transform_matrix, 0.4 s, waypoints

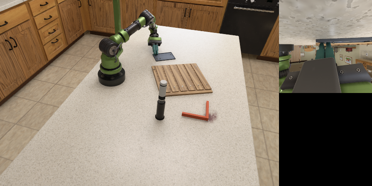R 199 351 24, 32 -79 -53, 88 45 -14, 6. Camera 465 -930 772, -22 72 -66, 95 30 1
matrix: -0.347 0.881 0.322 0.199 0.421 0.453 -0.786 0.351 -0.838 -0.137 -0.528 0.024; gripper: 0.006

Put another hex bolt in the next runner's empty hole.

matrix: -0.351 0.893 0.282 0.209 0.473 0.429 -0.769 0.346 -0.808 -0.137 -0.573 0.050; gripper: 0.000
